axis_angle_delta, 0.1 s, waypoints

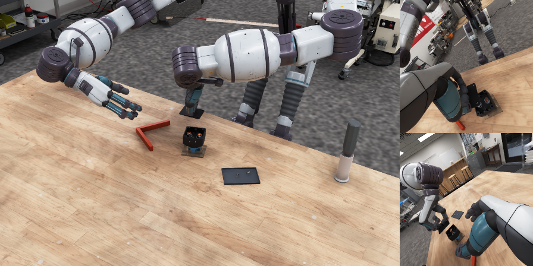R 811 -153 973, -75 40 -53, 53 84 -12, 84, tips 21 6 154, 30 110 155, 6 110 154. L 682 -5 917, 4 -10 -99, 92 40 0, 0, tips 24 -47 133, 29 -68 136, 9 -56 79. Base. Camera 1772 676 1699, -71 -42 -56, -52 85 3

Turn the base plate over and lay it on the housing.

right position: 0.6 -6.0 -1.2; rotation: -0.32 -0.91 0.25 22.7; gripper: 8.4; thumb: 0.0 0.0 0.0; index: 0.0 0.0 0.0; middle: 0.0 0.0 0.0
left position: -0.7 -0.9 -3.1; rotation: 0.37 0.79 0.48 8.6; thumb: 0.1 -0.5 -0.3; index: 0.1 0.7 -0.4; middle: 0.0 0.1 0.1
base: 0.0 0.0 0.0
